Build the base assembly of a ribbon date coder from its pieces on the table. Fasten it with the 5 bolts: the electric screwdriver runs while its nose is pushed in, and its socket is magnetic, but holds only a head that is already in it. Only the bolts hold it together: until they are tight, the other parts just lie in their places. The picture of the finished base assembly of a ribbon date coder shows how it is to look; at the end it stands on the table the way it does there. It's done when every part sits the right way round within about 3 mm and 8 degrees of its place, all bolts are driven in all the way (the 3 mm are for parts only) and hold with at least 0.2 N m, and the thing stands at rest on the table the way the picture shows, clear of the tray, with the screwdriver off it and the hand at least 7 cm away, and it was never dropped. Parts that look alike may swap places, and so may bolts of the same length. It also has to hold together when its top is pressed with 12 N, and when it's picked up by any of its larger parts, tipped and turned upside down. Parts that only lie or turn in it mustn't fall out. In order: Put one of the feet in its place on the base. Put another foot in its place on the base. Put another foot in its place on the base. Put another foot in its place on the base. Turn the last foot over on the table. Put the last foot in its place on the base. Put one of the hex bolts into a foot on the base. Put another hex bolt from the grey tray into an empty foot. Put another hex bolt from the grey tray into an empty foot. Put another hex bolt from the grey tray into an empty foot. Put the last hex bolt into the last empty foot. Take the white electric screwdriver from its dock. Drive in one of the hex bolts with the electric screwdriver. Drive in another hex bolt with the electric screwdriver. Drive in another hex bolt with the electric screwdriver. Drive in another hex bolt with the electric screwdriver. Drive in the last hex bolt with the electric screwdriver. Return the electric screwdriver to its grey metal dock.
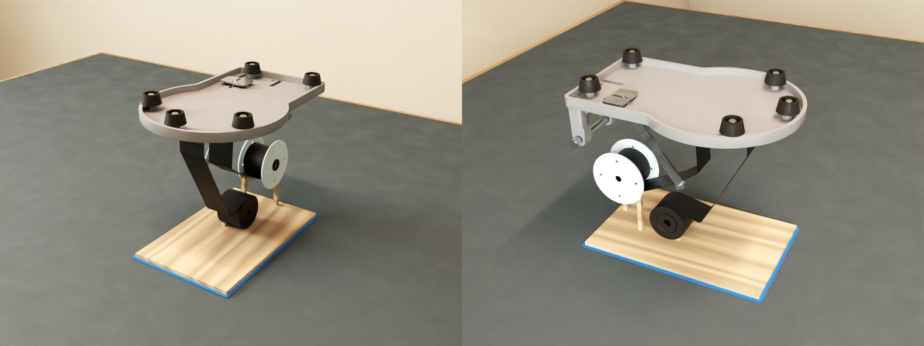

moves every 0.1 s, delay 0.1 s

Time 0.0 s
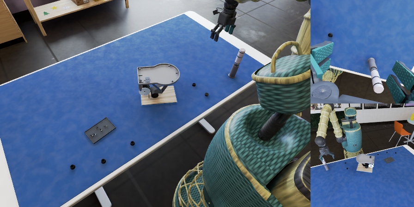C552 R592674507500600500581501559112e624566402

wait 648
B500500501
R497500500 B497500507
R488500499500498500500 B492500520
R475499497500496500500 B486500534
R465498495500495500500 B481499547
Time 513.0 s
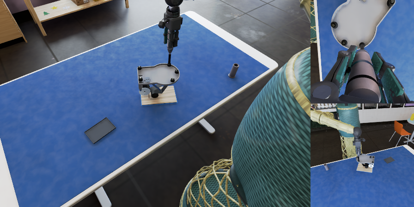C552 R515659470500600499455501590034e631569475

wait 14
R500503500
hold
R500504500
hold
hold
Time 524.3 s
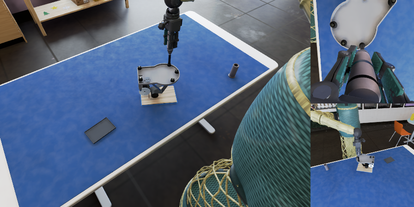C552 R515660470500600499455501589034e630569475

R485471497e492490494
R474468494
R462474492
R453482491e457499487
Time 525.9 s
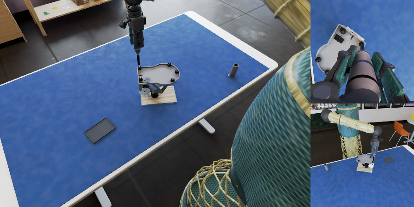C552 R472655463500600499455500589034e590575460

hold
R500500500
hold
hold
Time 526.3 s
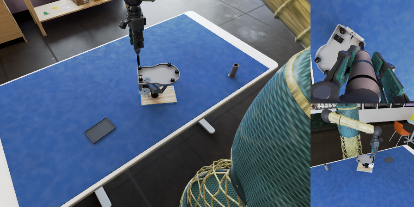C552 R472655463500600499455500589034e590575461

hold
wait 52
R501500499
R501502499
R502503499
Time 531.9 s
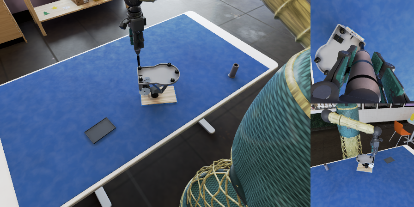C552 R472656463500600499455500590034e590575461

R502503499
R501502500
R500501500
R500501499
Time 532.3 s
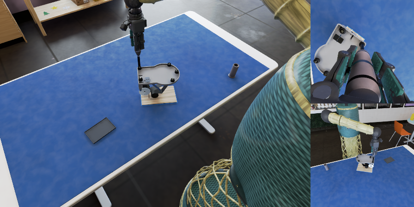C552 R472658463500600499455501590034e590576461

R501501499
hold
hold
hold
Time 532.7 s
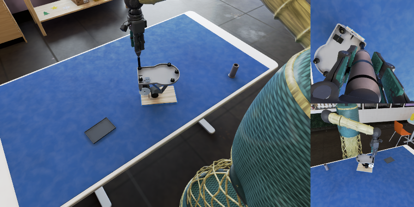C552 R472658463500600499455501589034e590576461

hold
hold
hold
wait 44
R500500500
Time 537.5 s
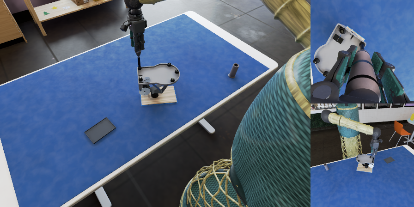C552 R472658463500600499455501589034e590576461

R500501499
hold
R500501499
R500502500
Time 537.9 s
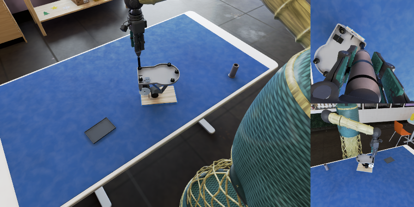C552 R472659463500600500455500590034e590576461

hold
hold
hold
hold
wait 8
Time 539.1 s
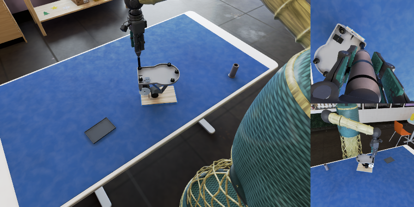C552 R472659463500600499455501590034e590576461

hold
hold
hold
hold
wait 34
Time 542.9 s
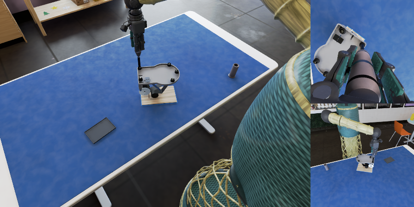C552 R472659463500600499455501590034e590576461

hold
R500502499
hold
R500503500
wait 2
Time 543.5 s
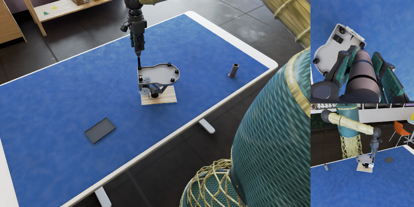C552 R473659462500600500455500589034e590576461

R500503500
hold
hold
hold
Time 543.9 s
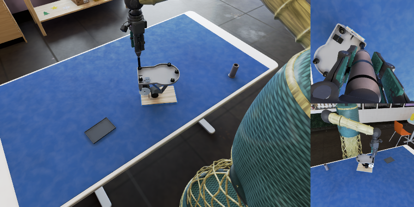C552 R473659463500600499455500590034e590576461

R500503500
hold
hold
hold
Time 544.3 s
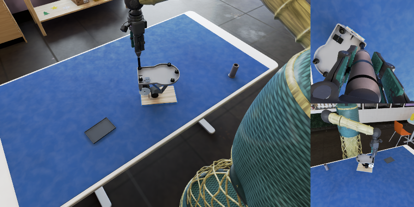C552 R473659463500600499455500589034e590576461

R500503501
hold
R500504500
hold
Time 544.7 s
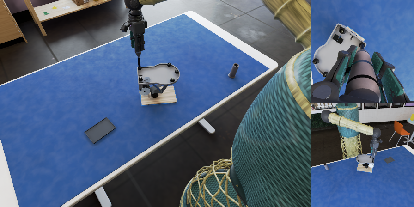C552 R473659463500600499455501589034e590577461

hold
hold
R499504500
hold
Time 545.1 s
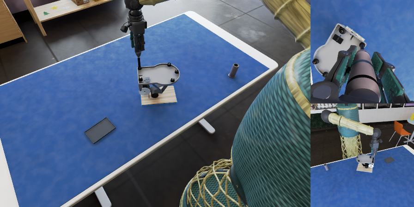C552 R473660463500600499455500589034e590577461

hold
hold
hold
R500504500
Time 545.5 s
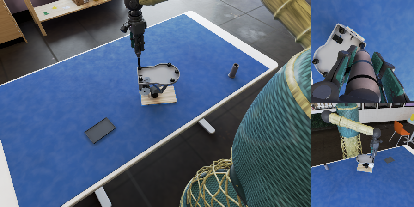C552 R472660463500600499455501589034e590577461

hold
hold
R500504499
hold
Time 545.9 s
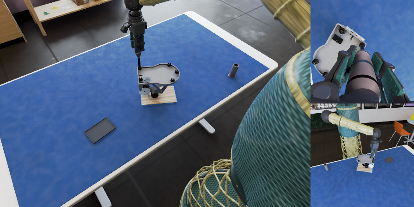C552 R472660463500600499455501589034e590577461

hold
hold
hold
hold
